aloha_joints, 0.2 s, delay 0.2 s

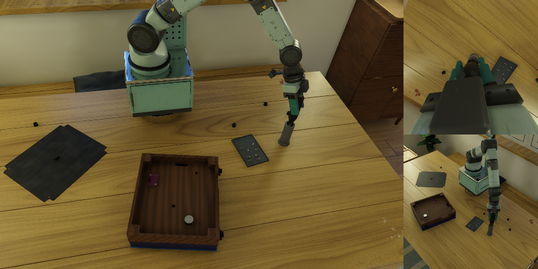R joints -67 42 -5 99 -7 19 24, 281 483 193, 25 27 -93, 72 -69 -1, 38. Camera 1063 -76 973, -66 17 -73, 20 98 5
[-1.176, 0.731, -0.096, 1.726, -0.129, 0.326, 0.425, 0.40]

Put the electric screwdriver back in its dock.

[-1.179, 0.765, -0.100, 1.727, -0.129, 0.292, 0.431, 0.30]
